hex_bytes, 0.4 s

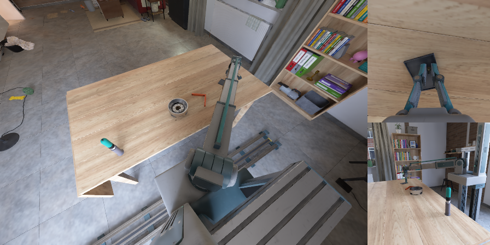R 421 815 937, 0 100 0, -76 0 -65, 11. Base. Camera 844, 0 85 52, 100 0 0

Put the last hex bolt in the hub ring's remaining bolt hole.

7F97B18367FF7FF6BDFFF800800800
